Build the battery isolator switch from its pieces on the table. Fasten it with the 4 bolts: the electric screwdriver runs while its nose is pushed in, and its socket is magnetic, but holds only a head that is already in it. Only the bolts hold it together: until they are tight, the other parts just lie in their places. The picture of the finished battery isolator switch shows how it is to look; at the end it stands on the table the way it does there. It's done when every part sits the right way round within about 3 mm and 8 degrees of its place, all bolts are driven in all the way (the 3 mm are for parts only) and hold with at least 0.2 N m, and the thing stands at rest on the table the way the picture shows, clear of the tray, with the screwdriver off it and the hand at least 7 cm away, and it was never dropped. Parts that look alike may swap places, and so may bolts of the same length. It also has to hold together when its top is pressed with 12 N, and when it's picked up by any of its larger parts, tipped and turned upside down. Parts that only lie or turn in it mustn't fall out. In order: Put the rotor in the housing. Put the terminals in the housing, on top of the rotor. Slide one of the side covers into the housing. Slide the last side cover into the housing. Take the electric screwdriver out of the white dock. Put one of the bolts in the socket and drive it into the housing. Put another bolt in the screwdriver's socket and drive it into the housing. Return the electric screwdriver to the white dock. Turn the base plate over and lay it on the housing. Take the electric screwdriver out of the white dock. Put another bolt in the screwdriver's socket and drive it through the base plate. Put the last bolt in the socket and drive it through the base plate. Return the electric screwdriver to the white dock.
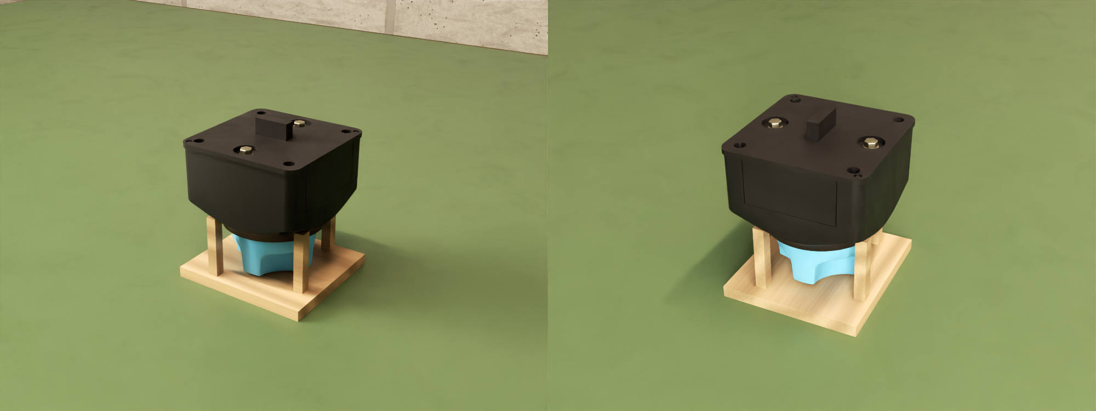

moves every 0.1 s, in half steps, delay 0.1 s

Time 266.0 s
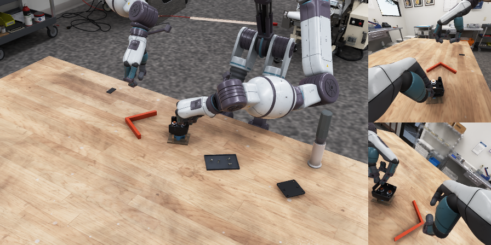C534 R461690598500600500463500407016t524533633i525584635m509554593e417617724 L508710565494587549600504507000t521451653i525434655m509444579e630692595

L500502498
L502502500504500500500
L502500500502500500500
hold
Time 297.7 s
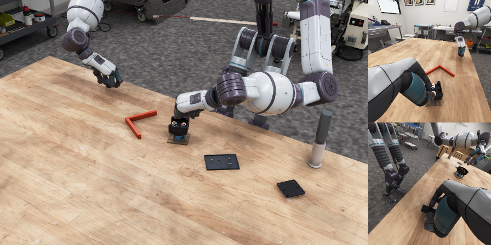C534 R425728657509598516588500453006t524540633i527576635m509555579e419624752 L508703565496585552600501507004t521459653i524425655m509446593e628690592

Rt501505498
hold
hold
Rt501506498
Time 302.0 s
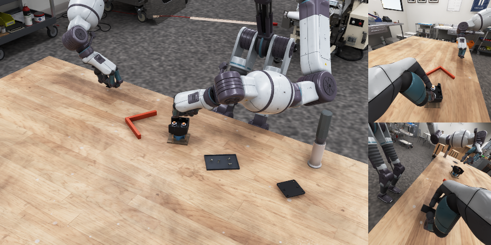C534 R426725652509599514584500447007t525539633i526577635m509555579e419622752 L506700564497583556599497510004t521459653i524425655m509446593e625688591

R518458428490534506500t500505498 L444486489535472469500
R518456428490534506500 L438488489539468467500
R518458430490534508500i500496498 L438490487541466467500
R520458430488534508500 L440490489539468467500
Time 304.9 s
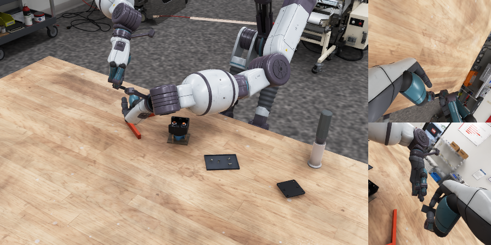C534 R445686582484598487488485402005t524540633i527576635m509555579e417619722 L455688568461498592529405511004t521459653i524425655m509446593e579670587

Rm500500501
Rm500500502
Rt500502499i500498500m500499503
Ri500499500m500499503
Rt500501499m500499503
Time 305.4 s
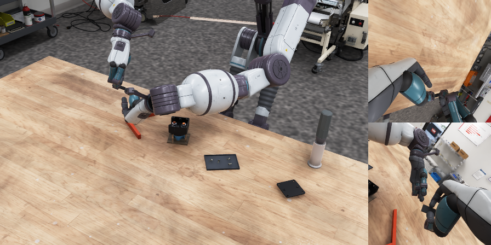C534 R445686582484598487488485402005t524540633i526576635m509555582e417619722 L455688568461498592529405511004t521459653i524425655m509446593e579670587

Rt501501499m500500503
Rm500500504
Rt501500500
Rm500500503
Rm500500502
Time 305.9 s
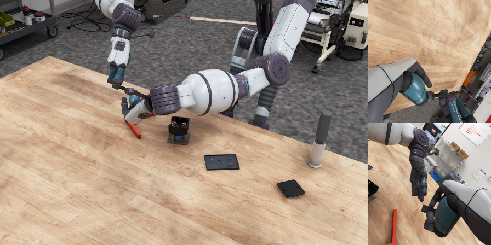C534 R445686582484598487488485402005t524540633i526576635m509554587e417619722 L455688568461498592529405511004t521459653i524425655m509446593e579670587

Rm500500502
Ri500500499m500500502
hold
hold
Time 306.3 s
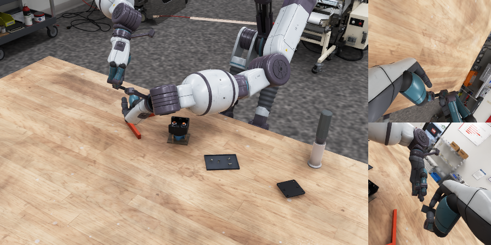C534 R445686582484598487488485402005t525540633i526576635m509554589e417619722 L455688568461498592529405511004t521459653i524425655m509446593e579670587

Rt500502499i500499500
Rt500503498i501497499m500500497
Rm500500496
Rt500503499
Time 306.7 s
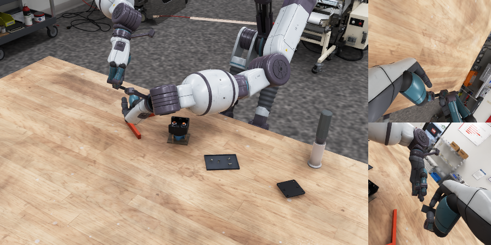C534 R445686582484598487488485402005t524540633i527576635m509554590e417619722 L455688568461498592529405511004t521459653i524425655m509446593e579670587

Ri500497499m500500496
Rm500500496
Rm500500496
Rm500501497
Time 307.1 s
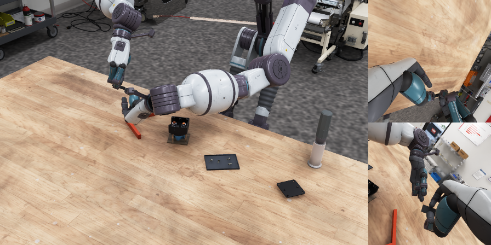C534 R445686582484598487488485402005t524540633i527576635m509554584e417619722 L455688568461498592529405511004t521459653i524425655m509446593e579670587

Ri500498499m500501499
Rt500502499m500500501
Rm500500502
Rm500500503
Rm500500503 L500500502500500498500
L498498506500498496500
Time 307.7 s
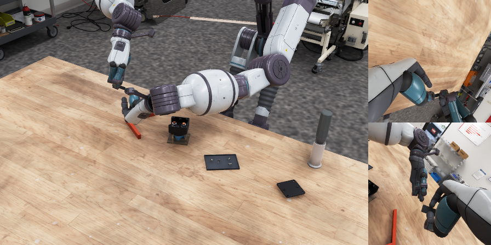C534 R445686582484598487488485402005t524540633i526576635m509555584e417619722 L455688568461498592529405511004t521459653i524425655m509446593e579670587

L498496514500496492500
Rm500500501 L496494522500494486500
L495494526500494484500
L493494528500494486500
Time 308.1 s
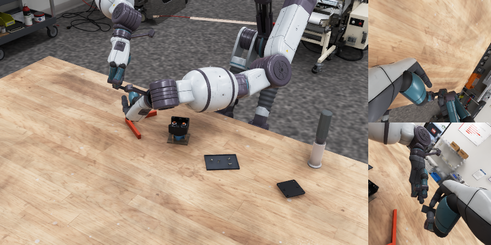C534 R445686582484598487488485402005t524540633i526576635m509555586e417619722 L454687571458501591523403511004t521459653i524425655m509446593e580671587

Rt501501500m500500501 L495498526500496488500
L494498520500498492500
L494498516
L494500516
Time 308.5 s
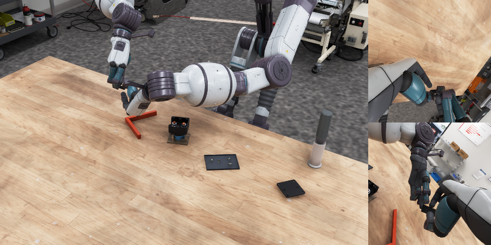C534 R445686582484598487488485402005t524540633i527575635m509555587e417619722 L453687576456505589514402512004t521459653i524425655m509446593e581672588

Rt500502499 L494500512
Ri500499500 L496500508
L498500504
hold
